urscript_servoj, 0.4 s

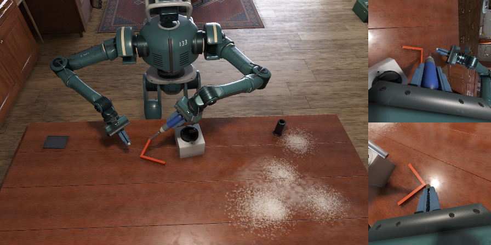R joints 60 76 -78 123 -113 39 12, 450 -231 105, 50 43 -76, 65 -76 0, 4. L joints 85 34 -76 97 -71 62 33, 471 -13 256, 0 -70 -71, -44 -64 63, 29. Torso joints 350. Base. Camera 1198 -12 1121, -64 4 -77, 8 100 -1
servoj([1.0441, 1.3257, -1.3550, 2.1478, -1.9677, 0.6844, 0.2062]) # right
rq_move(246) # right
servoj([1.4805, 0.5905, -1.3315, 1.6978, -1.2461, 1.0796, 0.5751]) # left
rq_move(187) # left
set_torso([0.350])
set_base([0.000, 0.000, 0.0000])

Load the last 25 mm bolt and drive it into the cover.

servoj([1.0868, 1.2015, -1.4214, 2.1797, -2.2362, 0.6494, 0.0150]) # right
rq_move(255) # right
servoj([1.4805, 0.5920, -1.3295, 1.6989, -1.2437, 1.0790, 0.5744]) # left
rq_move(254) # left
